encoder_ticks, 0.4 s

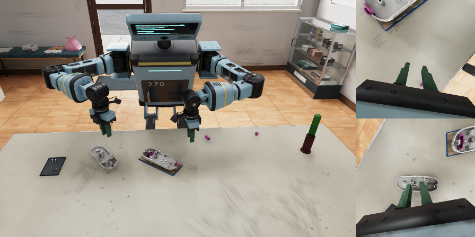R joints 122 58 -88 114 -87 91 -88, 470 -272 126, -1 2 -100, 57 82 1, 21. L joints 119 32 -93 110 88 -89 -2, 454 115 75, -4 3 -100, -99 -17 3, 32. Torso joints 346. Camera 1402 -4 785, -84 5 -54, 6 100 0
3440,2706,1044,3350,1055,3086,1043,21,3397,2412,993,3305,3054,1035,2029,32,346

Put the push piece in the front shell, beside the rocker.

3442,2707,1044,3353,1053,3087,1045,21,3387,2600,993,3422,3034,1044,2181,32,345
